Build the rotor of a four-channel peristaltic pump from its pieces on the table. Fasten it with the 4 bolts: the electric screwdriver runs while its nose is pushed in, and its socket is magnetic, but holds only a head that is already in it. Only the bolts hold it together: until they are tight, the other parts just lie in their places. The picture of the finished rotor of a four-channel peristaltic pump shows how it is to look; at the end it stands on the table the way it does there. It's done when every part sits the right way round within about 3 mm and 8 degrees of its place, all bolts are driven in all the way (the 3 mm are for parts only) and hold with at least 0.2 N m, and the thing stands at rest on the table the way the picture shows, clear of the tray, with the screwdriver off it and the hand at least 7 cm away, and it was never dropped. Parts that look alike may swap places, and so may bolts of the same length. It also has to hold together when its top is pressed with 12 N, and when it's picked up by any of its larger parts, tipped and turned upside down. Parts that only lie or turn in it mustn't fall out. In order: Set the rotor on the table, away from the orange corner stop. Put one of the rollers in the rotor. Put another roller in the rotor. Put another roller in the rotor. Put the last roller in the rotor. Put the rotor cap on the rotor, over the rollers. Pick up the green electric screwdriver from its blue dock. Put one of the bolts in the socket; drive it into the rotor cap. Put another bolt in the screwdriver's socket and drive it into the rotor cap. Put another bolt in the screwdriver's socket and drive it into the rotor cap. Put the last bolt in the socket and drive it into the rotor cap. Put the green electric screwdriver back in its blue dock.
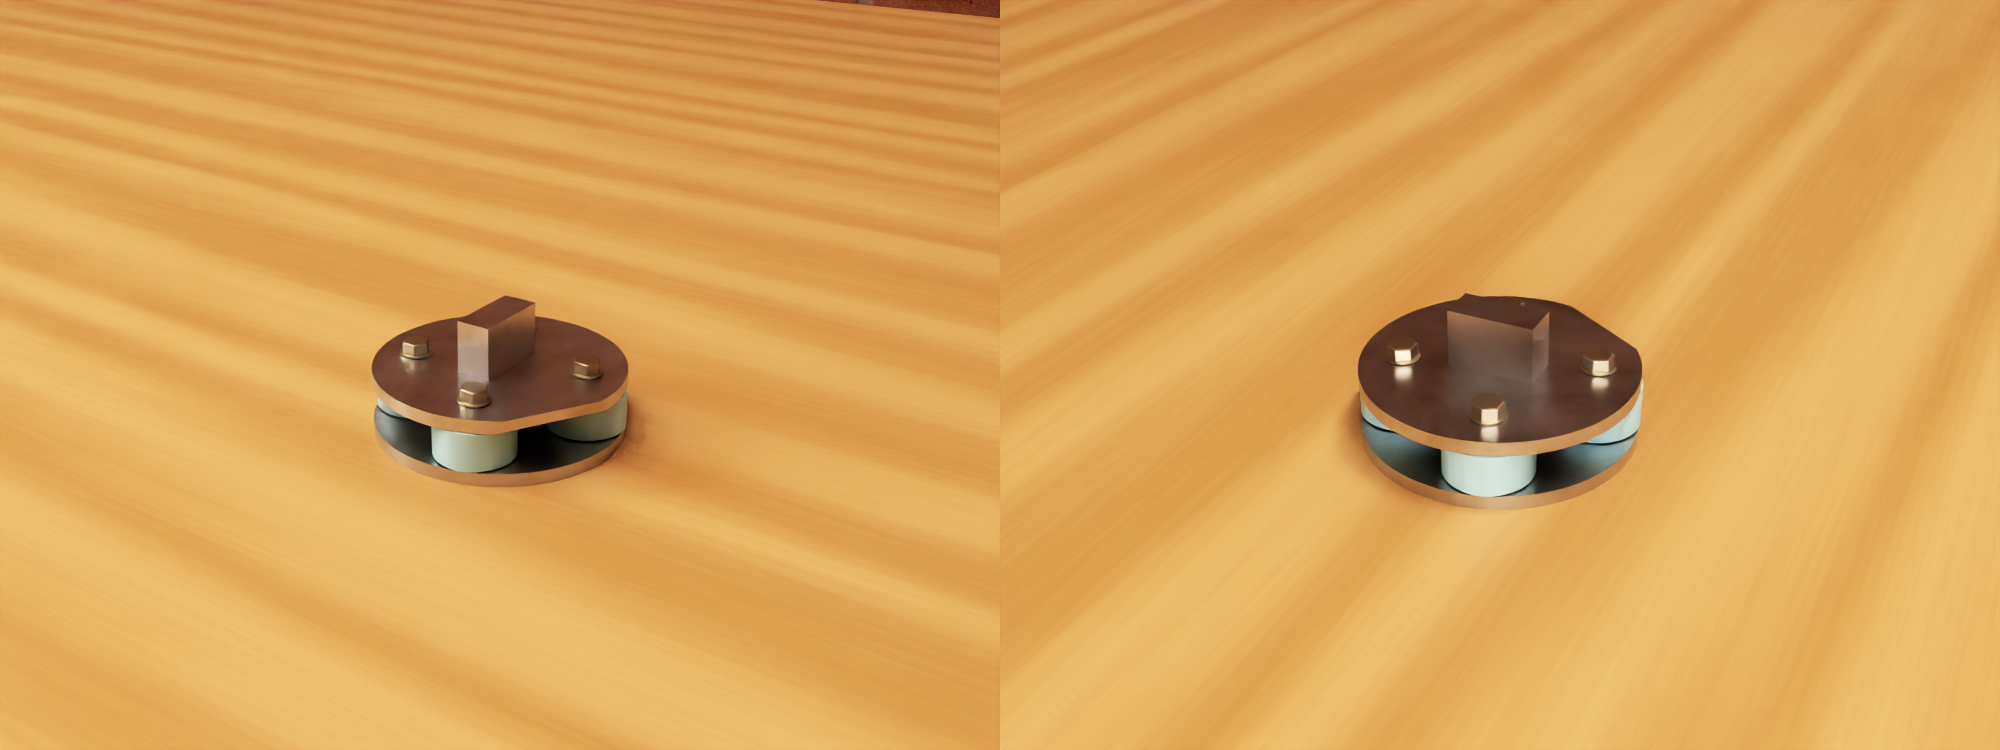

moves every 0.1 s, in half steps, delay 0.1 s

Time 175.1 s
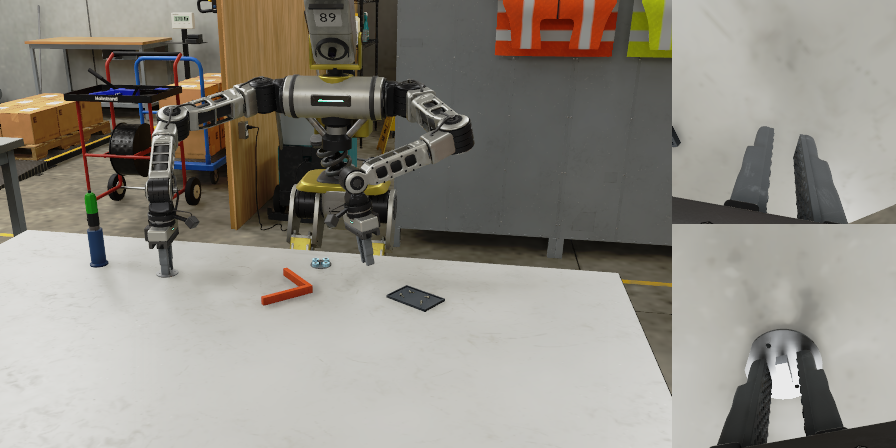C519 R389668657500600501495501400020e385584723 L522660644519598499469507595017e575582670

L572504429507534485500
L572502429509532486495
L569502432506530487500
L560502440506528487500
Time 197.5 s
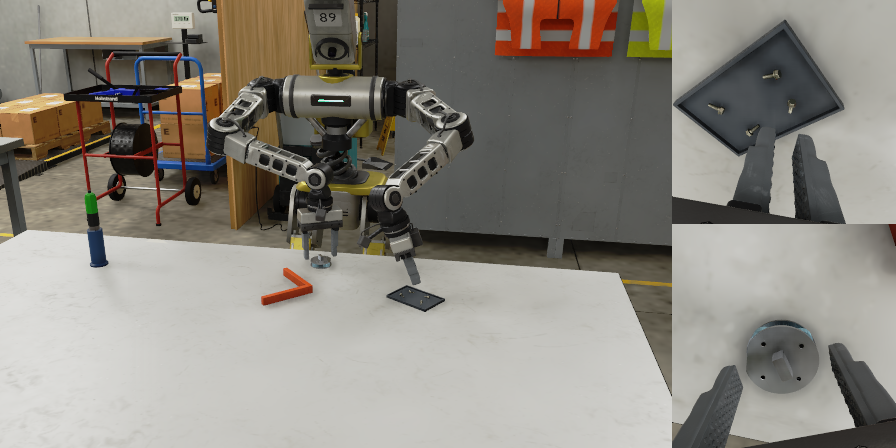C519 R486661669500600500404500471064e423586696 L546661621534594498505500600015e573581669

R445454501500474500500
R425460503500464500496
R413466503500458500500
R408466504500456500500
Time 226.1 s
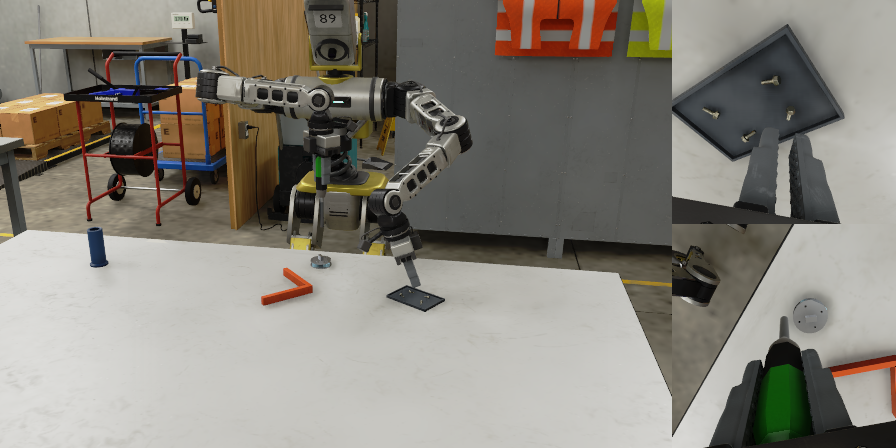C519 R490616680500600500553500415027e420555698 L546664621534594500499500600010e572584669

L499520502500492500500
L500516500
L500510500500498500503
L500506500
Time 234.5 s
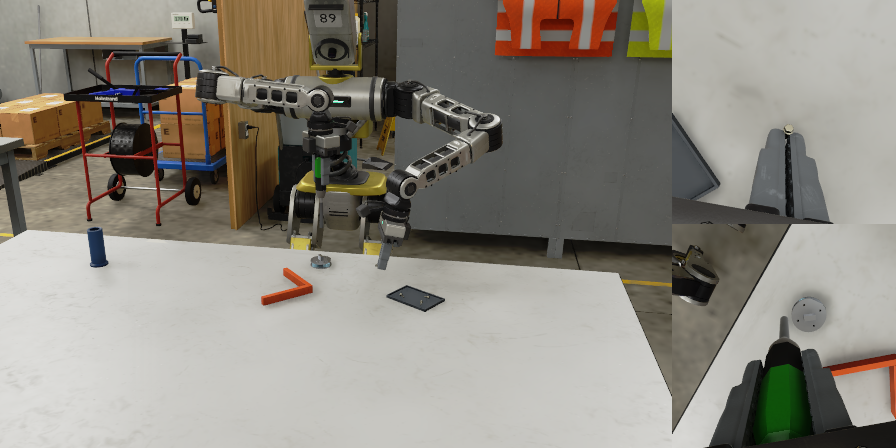C519 R489616679500600500553500415027e419556698 L522660645467594499496500600002e600586684

R475504467 L429490576498500563500
R476504465 L430490572499500561500
R481506467 L432490566498500558500
R490508473 L435494557496500549500
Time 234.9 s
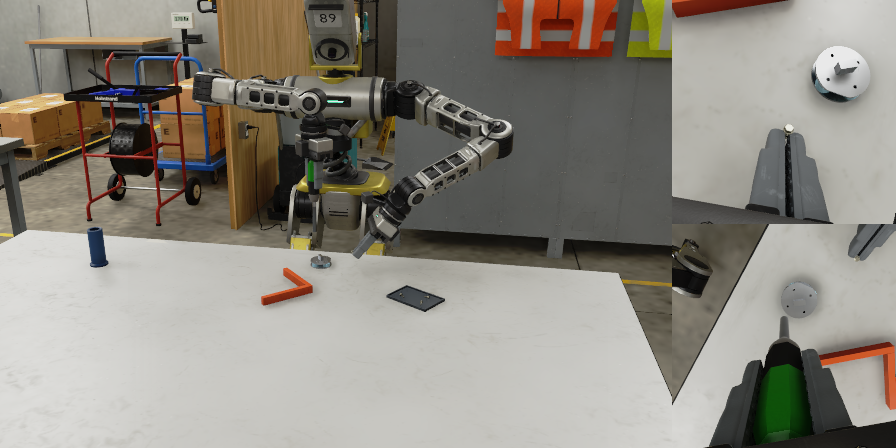C519 R484617673500600500553500415027e417557698 L509659659432574498497500600002e606592691

R501508484 L441496540497500535500
R513510492 L443498526499500523500
R520510496 L449502513e472516482
R519508500 L461502504
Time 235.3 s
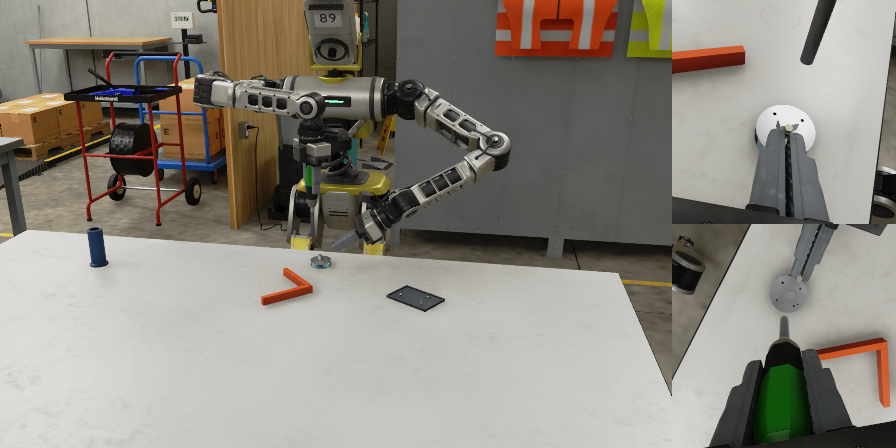C519 R485620669499600500553500415027e419559697 L494658669414551497497501600002e603601693

R513504500 L473500500500500500500
R508502501 L485502499
L494502500
hold
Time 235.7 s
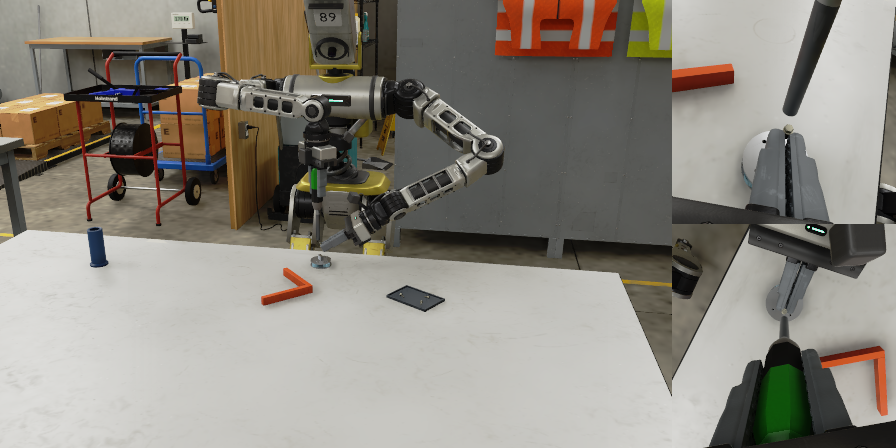C519 R487621668499600500553500415027e421559696 L489658669414551497497501600002e599601690

L500500500
hold
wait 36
L498498499
L494498498
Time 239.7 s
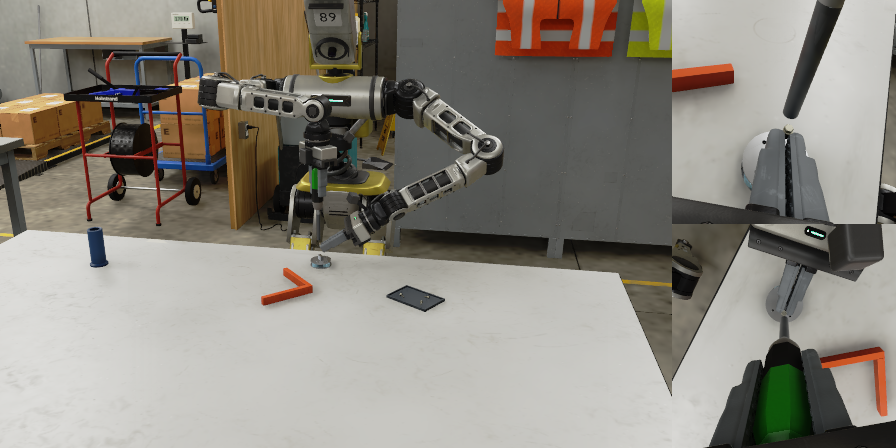C519 R487621669499600500553500415027e421559696 L489658669414551497497501600002e599601690

L494496498
L494494498
L496492499
L498492499
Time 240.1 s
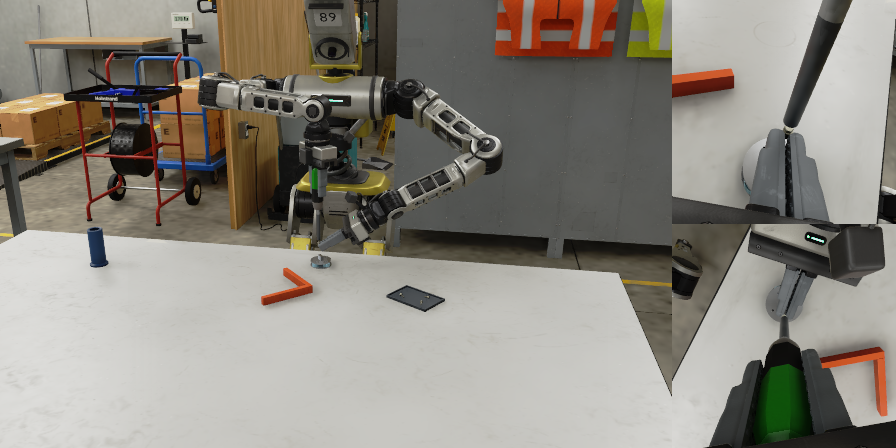C519 R487621669499600500553500415027e421559696 L487656669414551497497501600002e599600689

L500494500
L500494500
R500498500500496500500 L500494500
R500498500500488500500 L500494500
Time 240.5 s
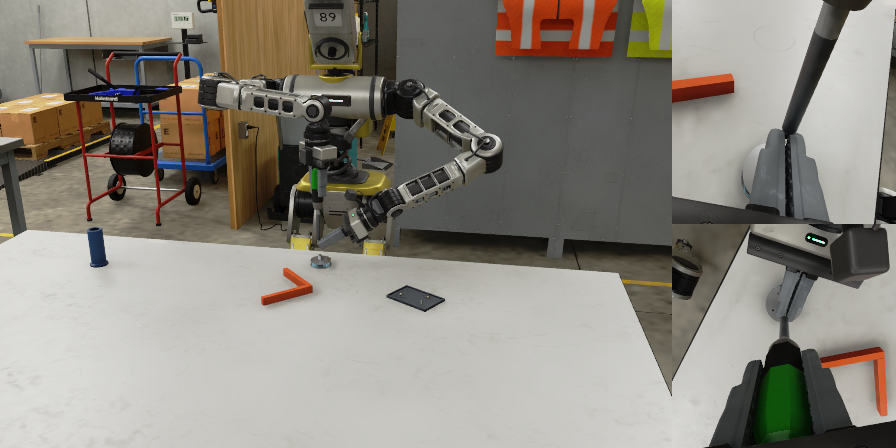C519 R487621669500600500554500416027e421559696 L487655668414551497497501600002e599599688

R500500500500480500500
R500502500500472500500
R500502500500466500500
R499502502500462500500
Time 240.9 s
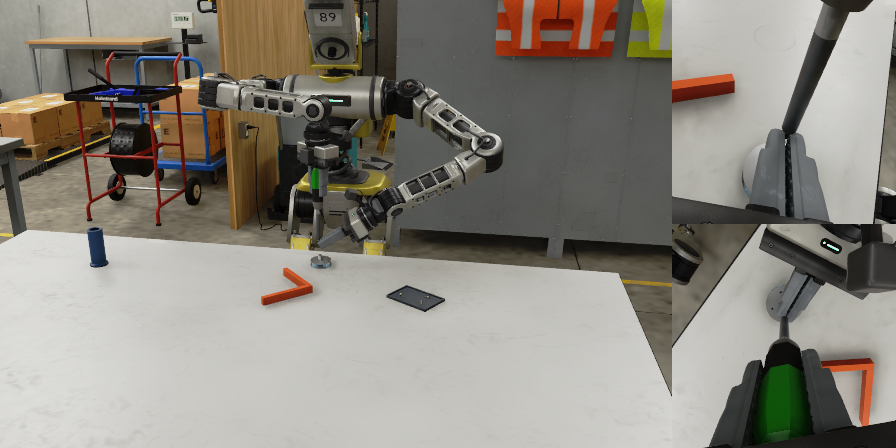C519 R487621668499600500569500428027e421560696 L487655668414551497497501600002e599599688

R499500502500462500500
R500500500500462500500 L499498502499500502490
R500500500500460500500
R500500500501460498500
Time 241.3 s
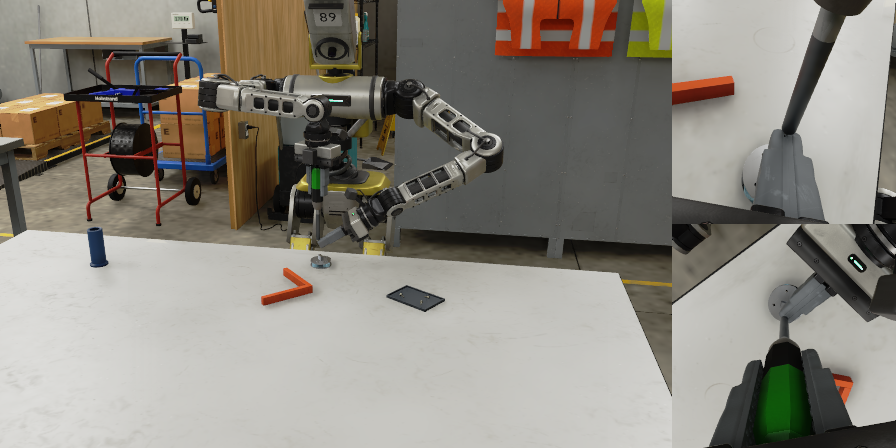C519 R487621669499600500587501451027e421561696 L487655669414551497497501600000e599599689

R500500500499460497500
R500498500498462499500
R502498501500462500500
R500498500500512500500
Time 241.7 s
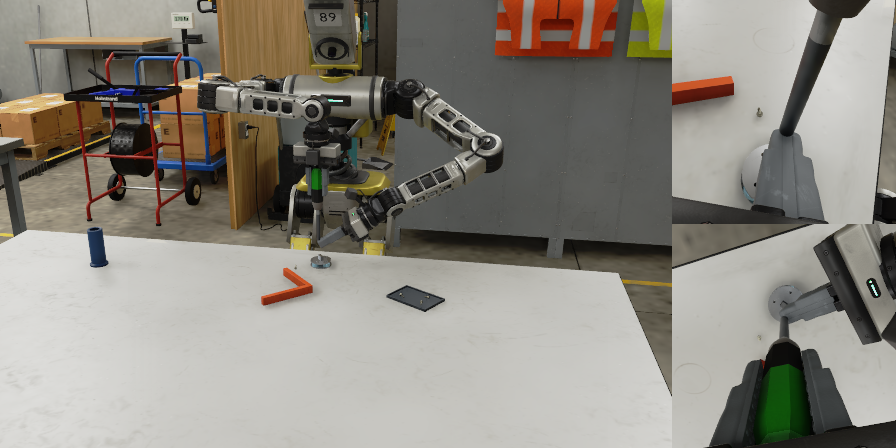C519 R487621669500600499598500479027e420562696 L487655669414550497497501600000e599599689

hold
hold
hold
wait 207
R497492501
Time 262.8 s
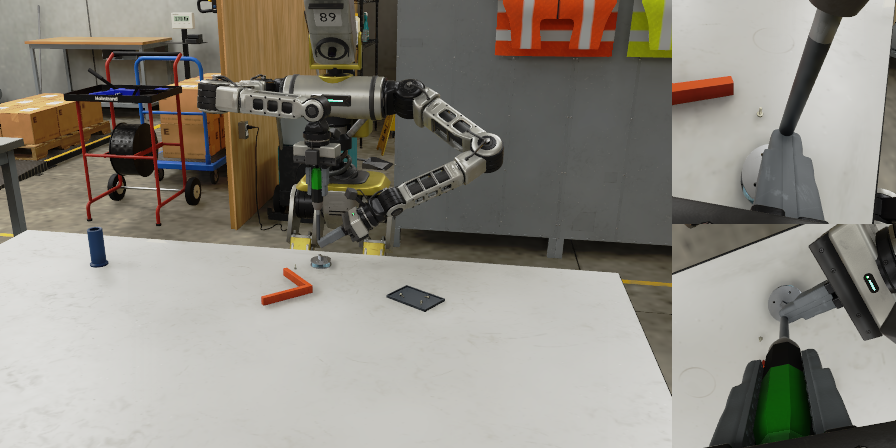C519 R487621669500600499594500467027e420562696 L487655669414550497497501600000e599599689

R491486501
R482480503
R468480506
R450482511 L498500499501500498500
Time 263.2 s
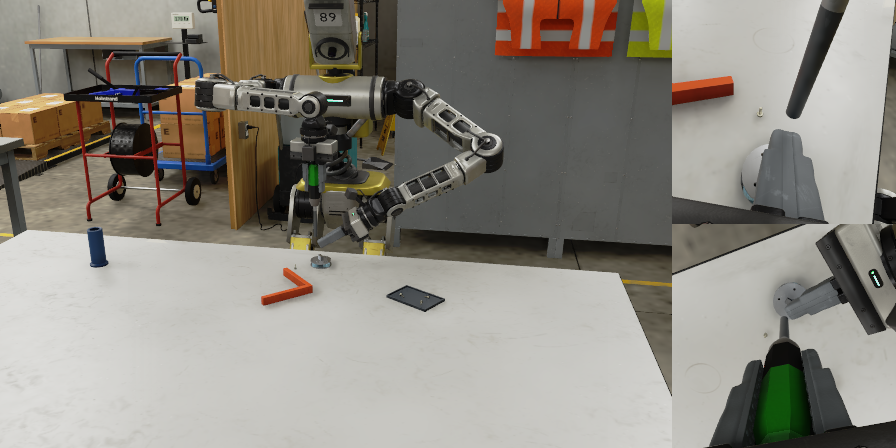C519 R484618669500600499594500467027e418560697 L487655669414550497497501600000e599599689

R436488515 L494502500501500492500
R427492516 L488506498502500480500e476480471
R425496517 L481508494506498470500
R420498520 L474514489508494456500
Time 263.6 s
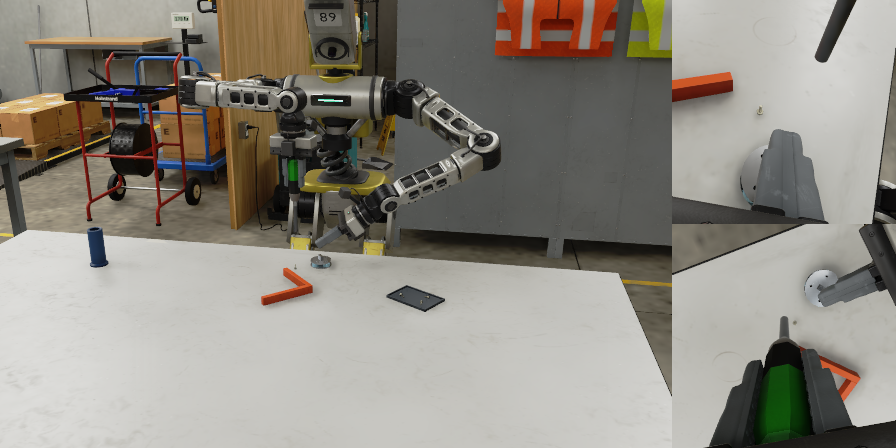C519 R468616673500600499594500467027e403560705 L485656668421561498496499600000e594596683

R413498520 L466516487508492444500
R412496519 L465514484507492439500
R412496519e442500563 L467512485507494439500
R411498521 L468510488507494439500
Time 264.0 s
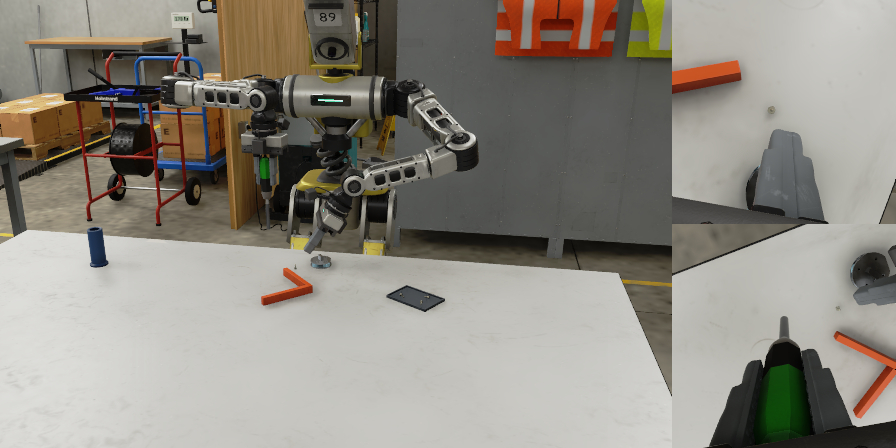C519 R451615677500600499594500467027e392561715 L478659665449586498491497599000e579595675

R411498521 L468508488507492439500
R411500521 L470508488505492439500
R415500521 L472508489505492441500
R425500517 L473506491505494447500
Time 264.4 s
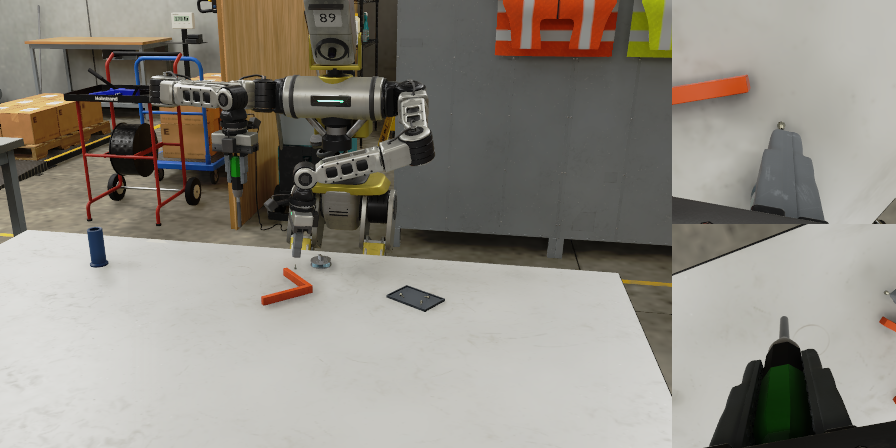C519 R432615681500600499594500467027e381563730 L471661662492600501483497599000e550589668

R437500513 L477508493504496457500
R455498508 L487516496500496473500
R475498506e493496521 L496524499500498487500
R491498503 L503526499499500496500
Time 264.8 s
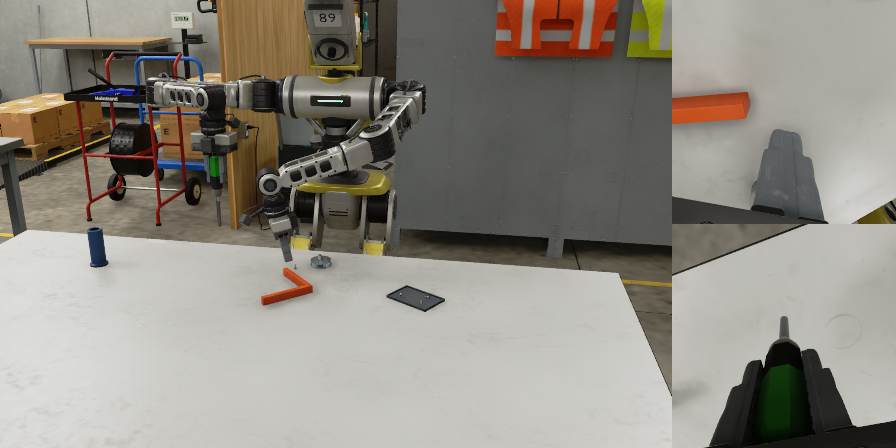C519 R419616684500600499594500467027e375564741 L467664661520598504479500598000e524590675

L504522501
R500498500 L506514502
L508506501
L508502501
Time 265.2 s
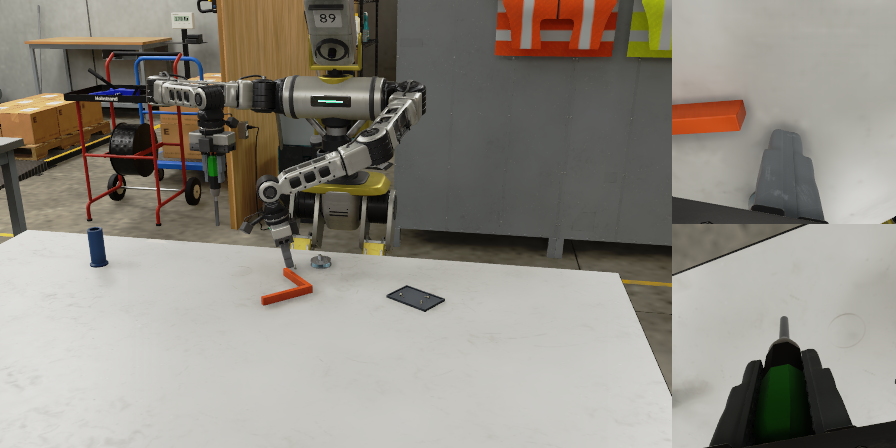C519 R419616684499600500594500467027e375564742 L468667661521598504479500598000e524591675

R500498500 L510500503
L510498501
L510498501
L508498502
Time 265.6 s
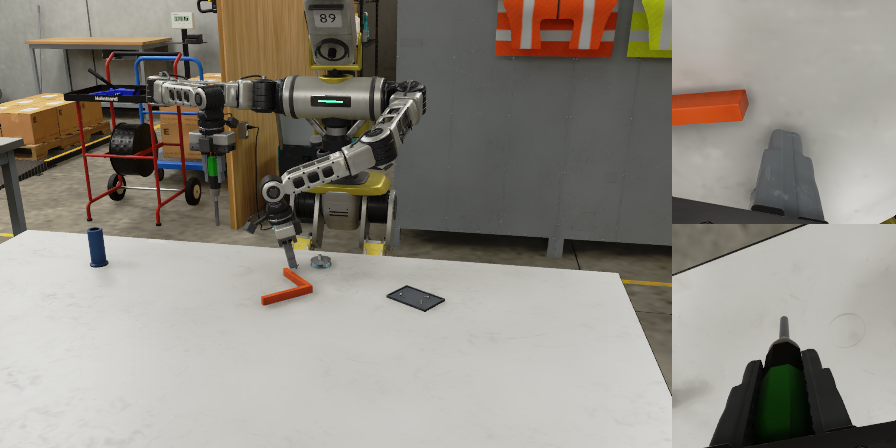C519 R419616684499600500594500467027e375564742 L471667662520598504480501598000e527591674

L506496502
L504490499501500498500
L506484500502500494514
L516480503502500488510
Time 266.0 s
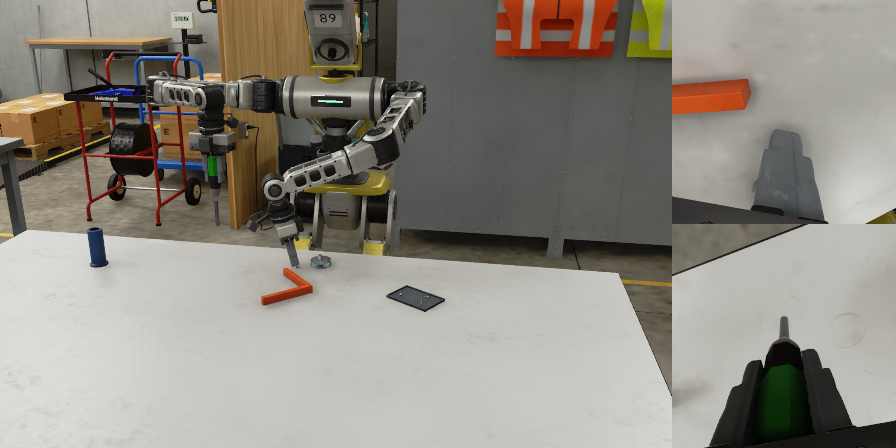C519 R419616684499600500594500467027e375564742 L472666662521598504479501598000e528591673

L523478506503500484500
L523484506503500484504
L518492504502500488500
L508496502502500492500
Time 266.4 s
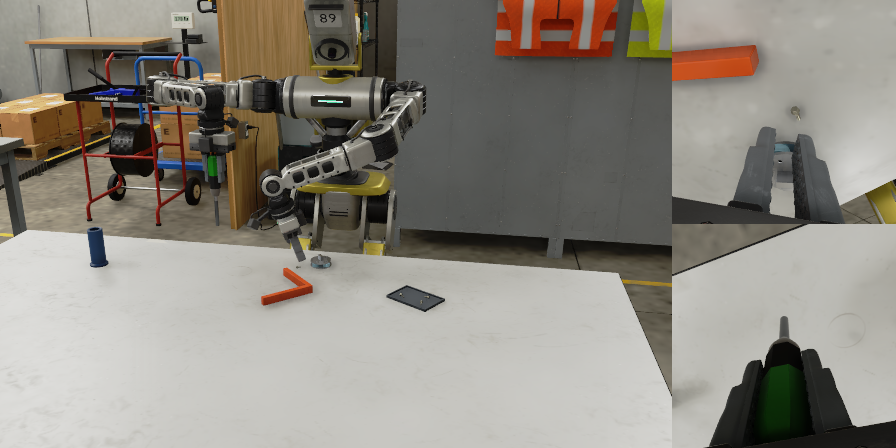C519 R419616684499600500594500467027e375564742 L476662663532594506479501598014e526588673

L502498501
L500500500500500500500
hold
hold
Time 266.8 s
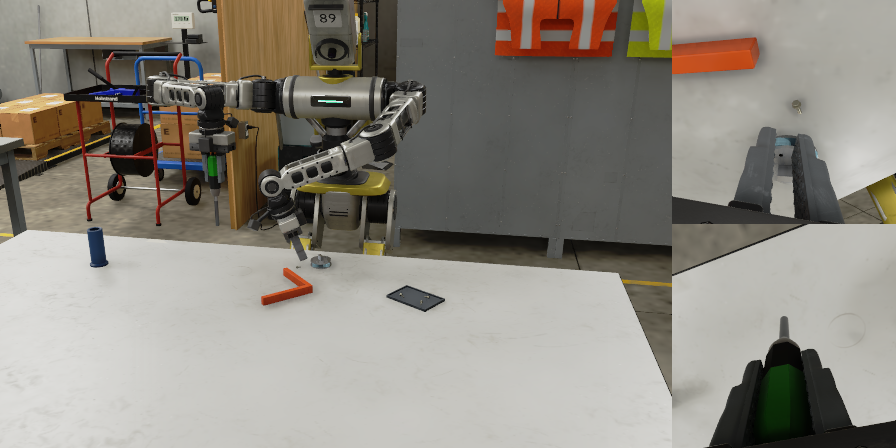C519 R419616684499600500594500467027e375564742 L477662663533594506479501598014e526588673

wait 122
L500500500500498500500
L499504502500492500500
L499506504500482500503
L498510506500470500500
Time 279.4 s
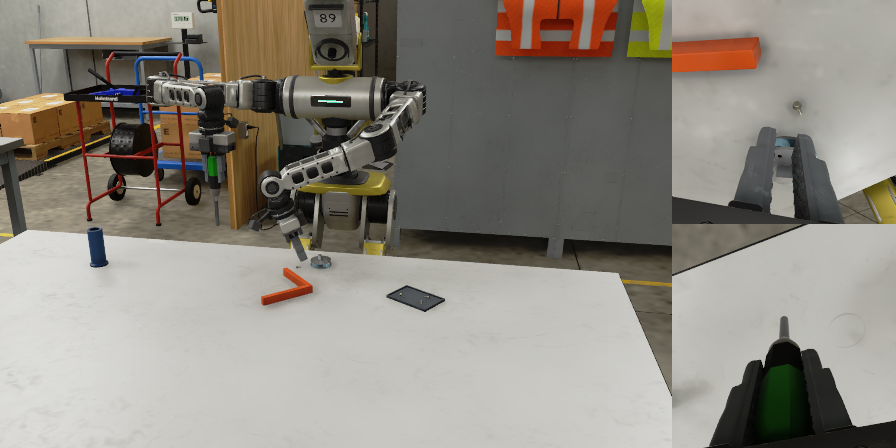C519 R419616684499600500594500467027e375564742 L477662663533594509473501596014e526589674

L499514508500460500496
L497516510500452500500
L495518509500454500500
L496518507500462500500
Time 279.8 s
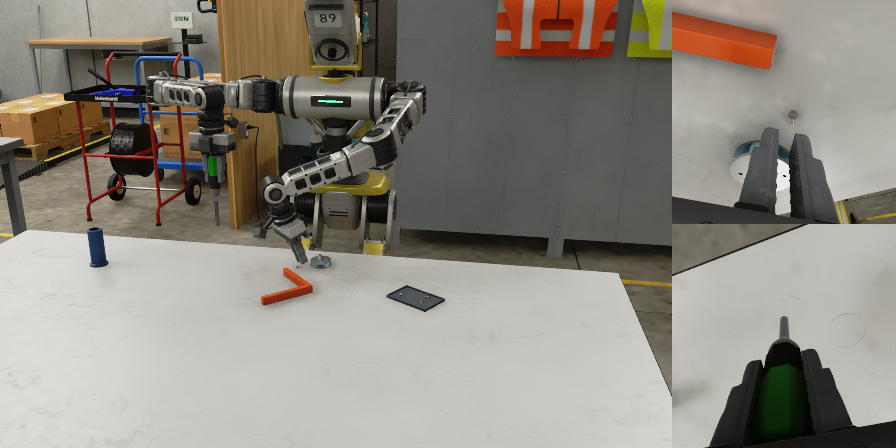C519 R419616684499600500594500467027e375564742 L476666665528594519443501582010e526592674

L498514506500474500500
L499510502500486500500
L500508500500496500503
L500506500
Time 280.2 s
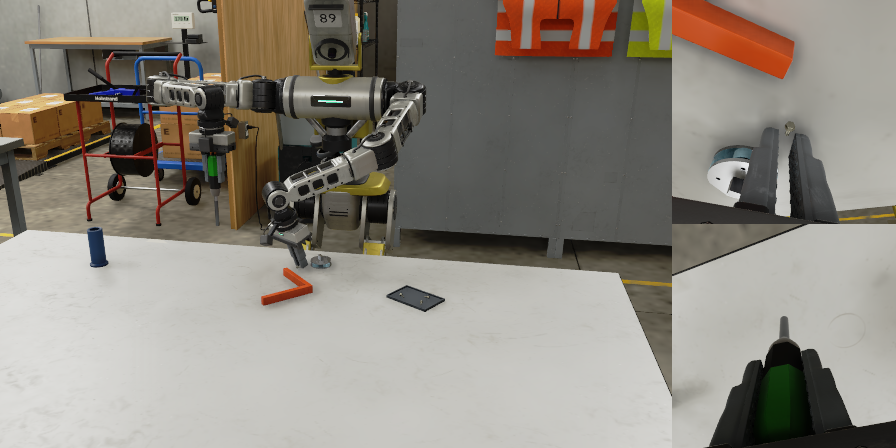C519 R419616684499600500594500467027e375564742 L476668666526594522433501574012e527594675

L500504500499500502496
hold
hold
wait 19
L503504499501500498497
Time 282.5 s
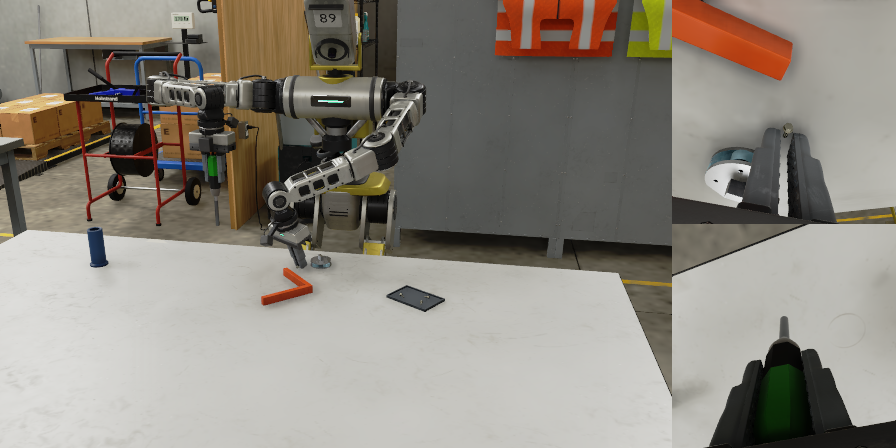C519 R419615684499600499594500467027e375564742 L475668666525594522433500574008e527594675

hold
hold
L503504499498502499504
L503504499498502499504
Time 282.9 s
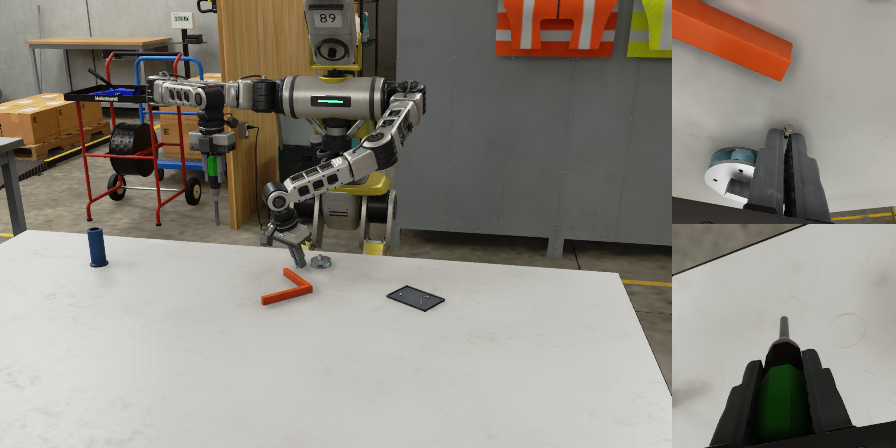C519 R419615684499600499594500467027e375564742 L475668666526594522433501574002e527594675

L500504500500500500504
hold
hold
hold
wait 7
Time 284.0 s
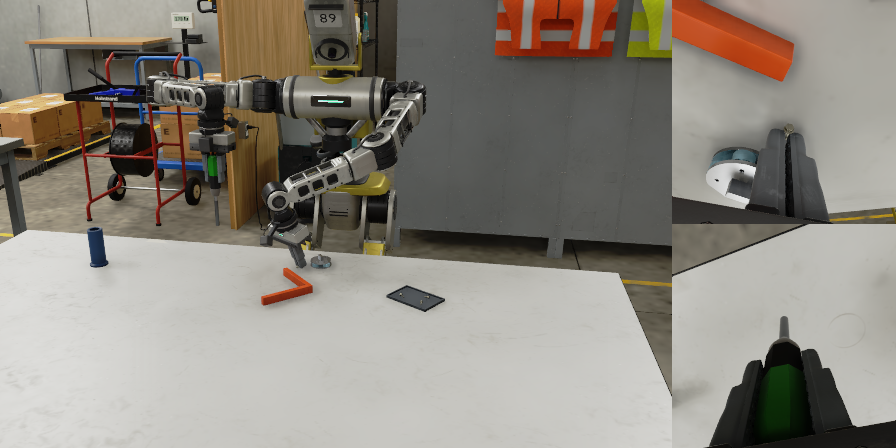C519 R419615684499600499594500467027e375564742 L475668666526594522433501574002e526594675

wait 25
L502502501
R505498497500502500500 L502498501
R514498496500504500500 L502490501499502502500
R525498494500508500500 L502478501499502504500
R534500492500512500500 L504472499499504508500
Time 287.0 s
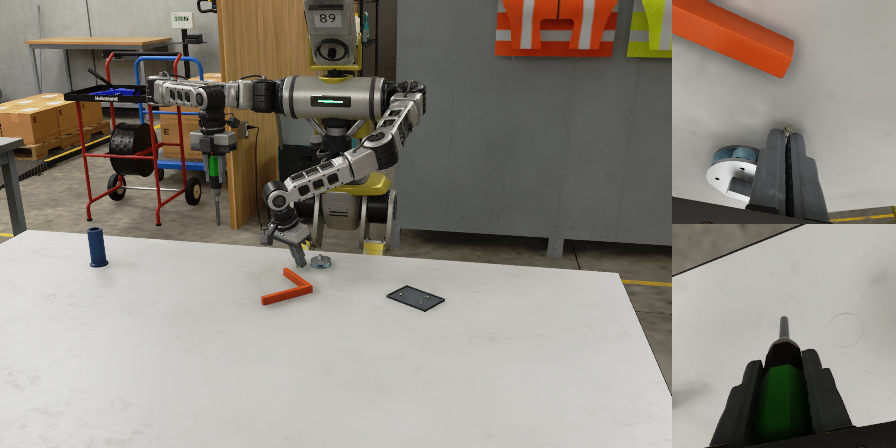C519 R420615684499600500594500465027e376564741 L476668666525594522433500575002e527594674

R544500489500514500500 L513474500496508518500
R551500487500514500500 L519480500494512530500
R552500488500516500500 L525488502492516544500
R552502490500516500500 L528496505490520549500
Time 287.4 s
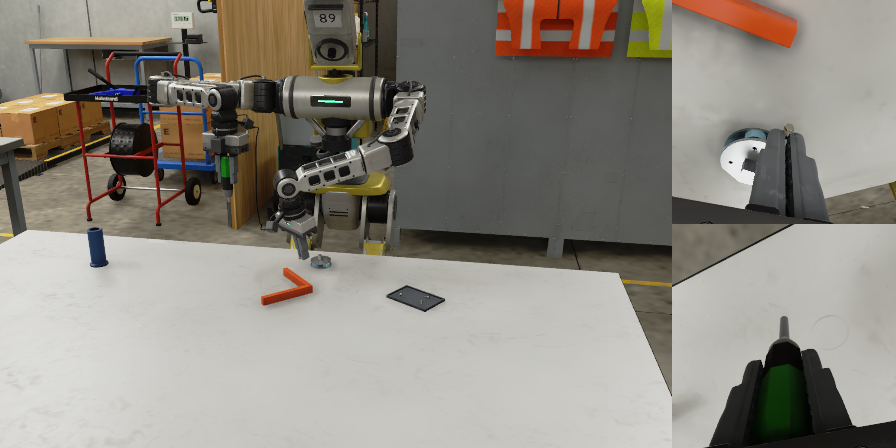C519 R431616681499600500589501455027e380563731 L478662666510598517440492579002e546590669

R552502488500516500500 L530496506489522553500
R552500488500516500500 L532496506486524554500
R552500488501516498500 L532496506484522554500e625510528
R551500487501516498500 L532496506483520551500
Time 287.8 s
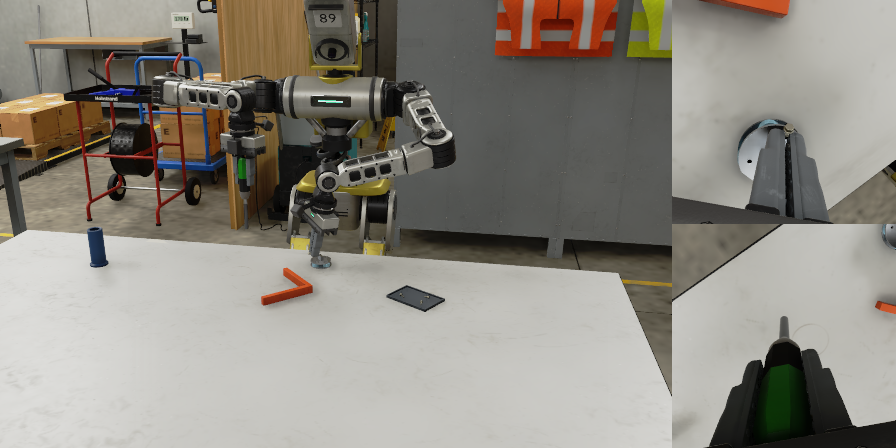C519 R442616679499600500583501444027e386562722 L485661667472596508460481590002e574592672

R551500487500516500500 L532494504479520550500
R552500488500516500500 L532492504477518551500
R553500486498518499500e537488464 L534492505474518553500
R551502487498516499500 L532492506475518551500
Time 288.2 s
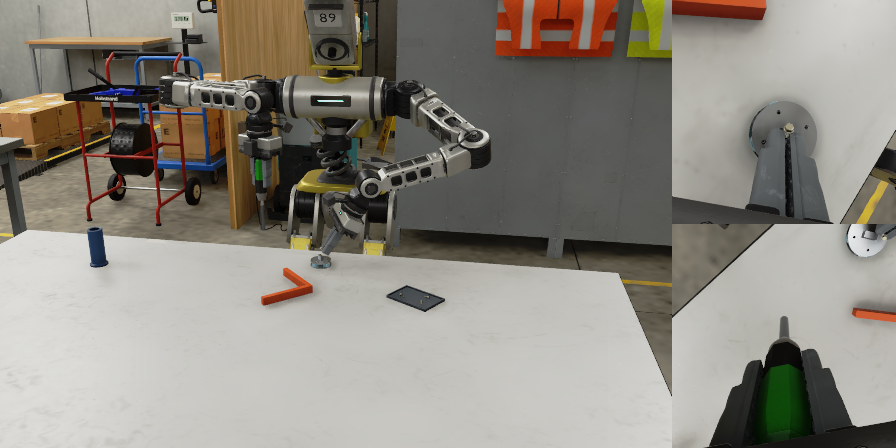C519 R454617676500600500576500434027e393560713 L492659668439579501481485597002e596595684

R546500488500514500500 L523490506477514543500
R544502489500514500500 L514492502482510536500
R544502489500514500500 L501496503485508527500
R548500488500514500500 L487498500487506519500
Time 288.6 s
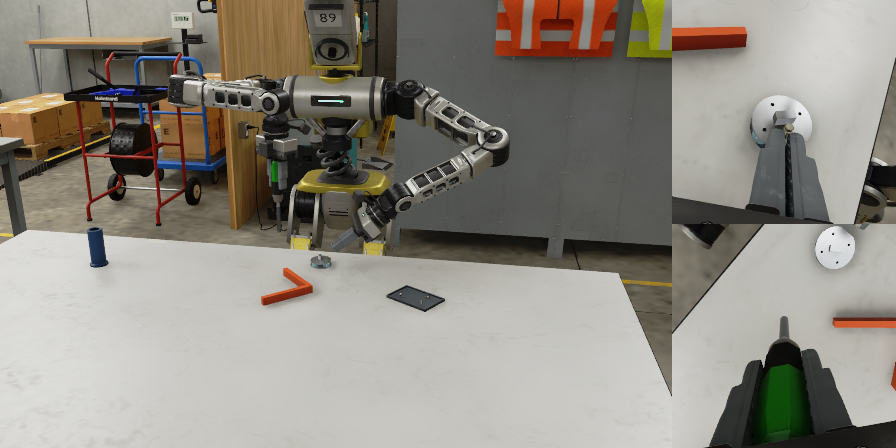C519 R464617673499600500568500426027e401560707 L497658669418557497493496600002e605598693

R551500487500516500500 L473500500492506512500
R551500487500516500500 L465502499
R551502487500516500500 L466502500499500502500
R548502488498514499500 L477500499
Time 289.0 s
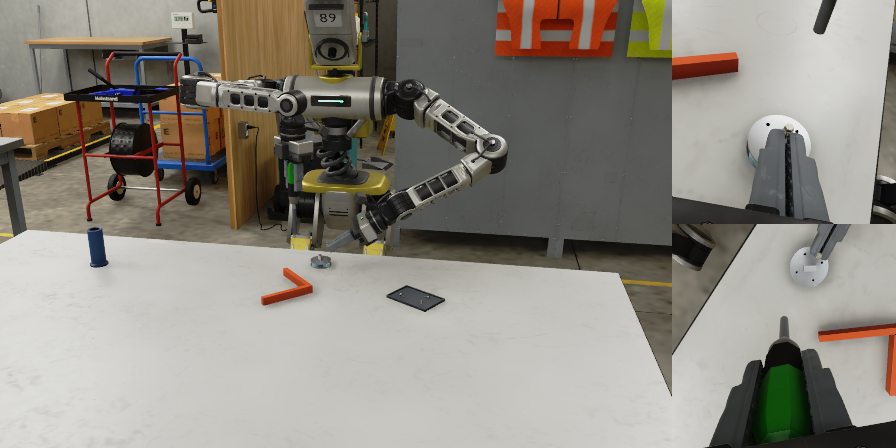C519 R475618670499600500558501419027e411559701 L491658669414551497497500600002e601602691

R542504493498510499500 L489500501
R537508495500506500500
R532510500
R525510500 L500500500
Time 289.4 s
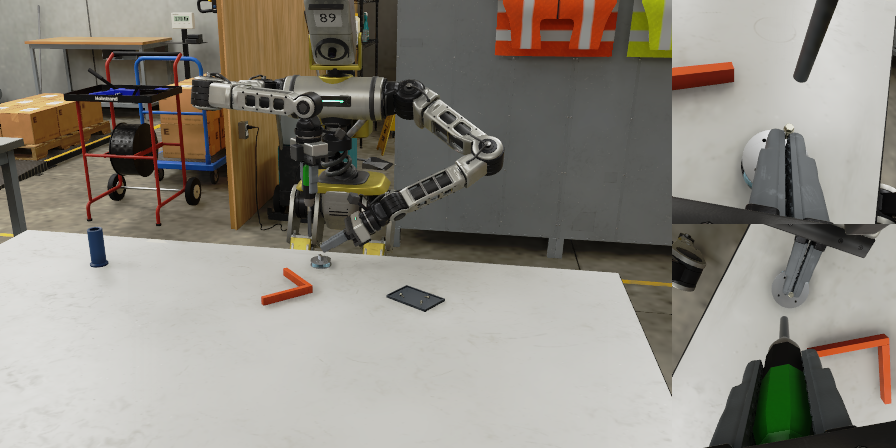C519 R484619669499600500553501415027e418560697 L489658669414551497496500600002e600602690

R518506502
R510504501
R506502500
hold
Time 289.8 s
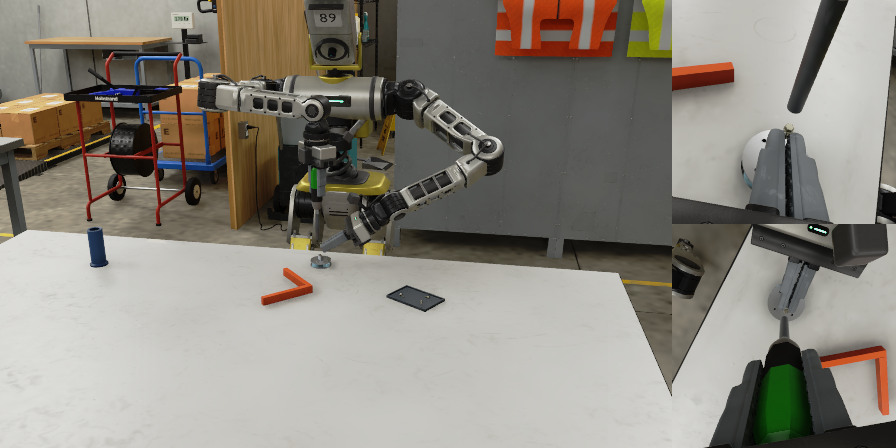C519 R487621669499600500553500415027e421561696 L489658669414551497496500600002e600602690

hold
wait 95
L496500499
L494498500
L492496499e496504501
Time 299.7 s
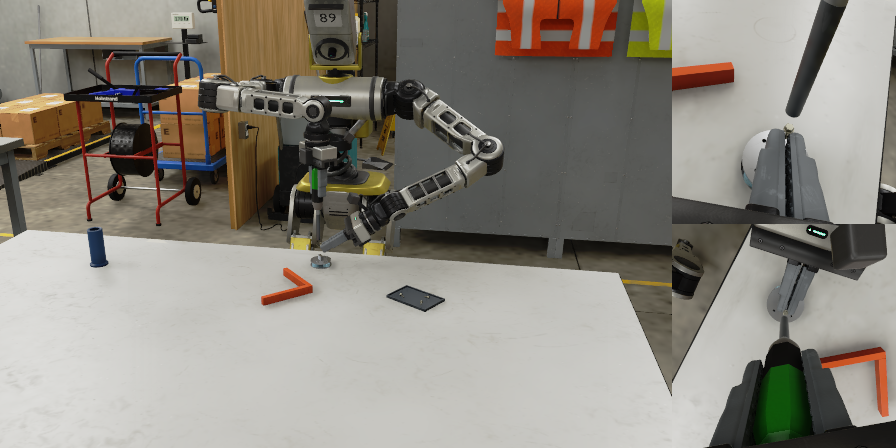C519 R487621669499600500553500415027e421561696 L488658669414551497496500600002e599602690

L494494500
L496494499
L498494499
L500494500
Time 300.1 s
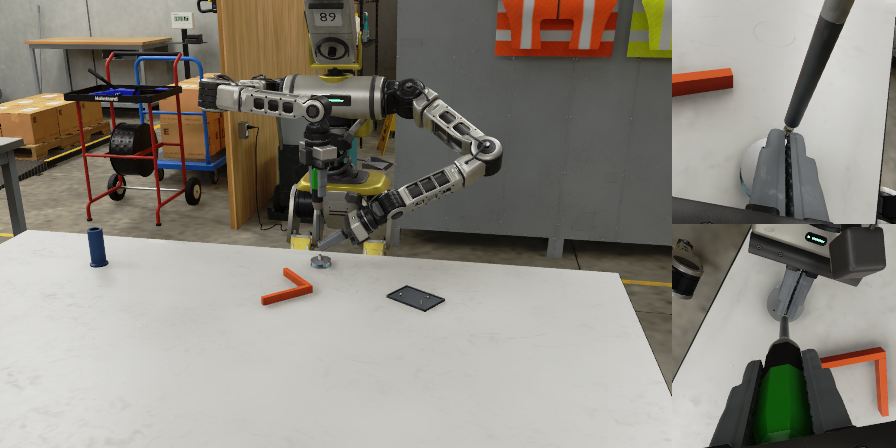C519 R487621669499600500553500415027e421561696 L487657669414551497496500600002e599602690

L500494500
L500494500
L500496500
L500496500
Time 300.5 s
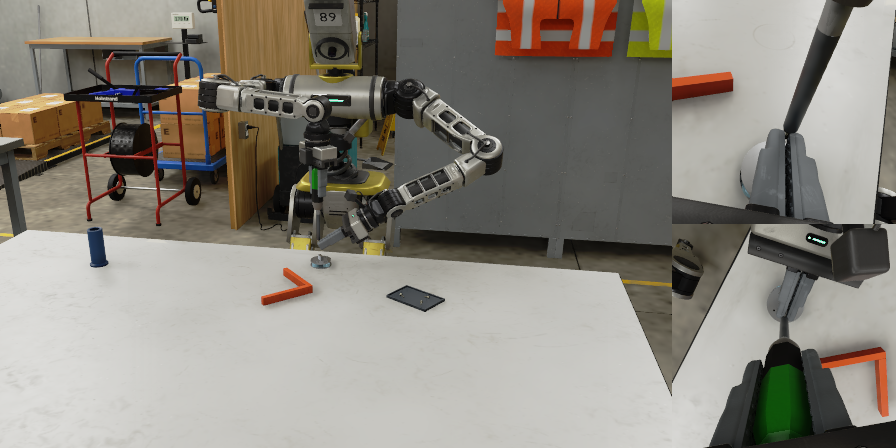C519 R487621669499600500553500415027e421561696 L487656669414551497496500600002e599601690

hold
hold
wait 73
L499496502
R499500502500496500500
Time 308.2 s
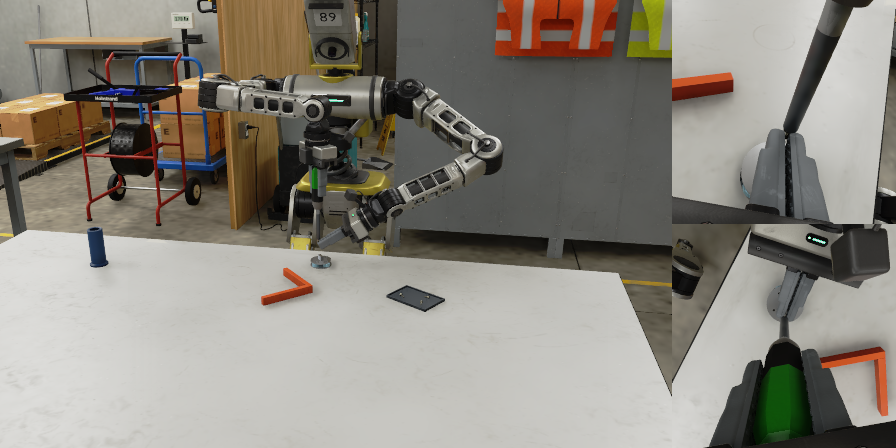C519 R487621669499600500553500415027e421561696 L487656669414551497496500600002e599601689

R500500500500488500500
R500500500500480500500
R500502500500472500500
R499502502500466500500
